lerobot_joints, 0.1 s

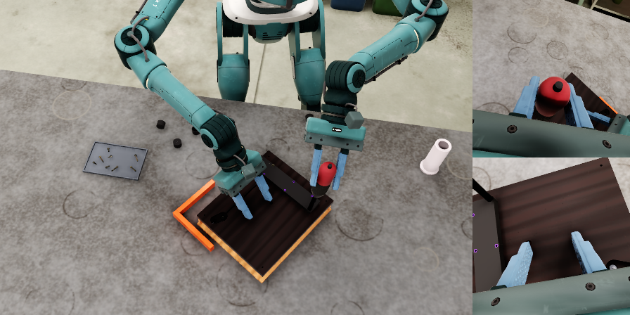R joints 78 35 -85 75 -99 49 0, 648 -136 826, 47 38 -80, 63 -77 0, 56. L joints 94 10 -85 64 -121 58 47, 697 -13 999, 73 -23 -65, -26 -96 5, 33. Torso joints 294. Base. Camera 1154 -239 1830, -54 6 -84, 10 100 0
{"right_j1.pos": 78.2, "right_j2.pos": 35.0, "right_j3.pos": -85.2, "right_j4.pos": 74.6, "right_j5.pos": -99.2, "right_j6.pos": 48.6, "right_j7.pos": 0.5, "right_grip.pos": 51, "left_j1.pos": 94.4, "left_j2.pos": 9.8, "left_j3.pos": -84.7, "left_j4.pos": 63.8, "left_j5.pos": -121.2, "left_j6.pos": 58.0, "left_j7.pos": 47.5, "left_grip.pos": 30, "t1.pos": 294.2, "forward.pos": 0.0, "left.pos": 0.0, "turn_left.pos": 0.0}

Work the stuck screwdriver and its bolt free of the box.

{"right_j1.pos": 77.4, "right_j2.pos": 34.4, "right_j3.pos": -86.1, "right_j4.pos": 73.0, "right_j5.pos": -99.4, "right_j6.pos": 49.2, "right_j7.pos": 0.1, "right_grip.pos": 51, "left_j1.pos": 93.7, "left_j2.pos": 11.8, "left_j3.pos": -84.8, "left_j4.pos": 66.2, "left_j5.pos": -123.0, "left_j6.pos": 56.5, "left_j7.pos": 49.4, "left_grip.pos": 9, "t1.pos": 293.4, "forward.pos": 0.0, "left.pos": 0.0, "turn_left.pos": 0.0}
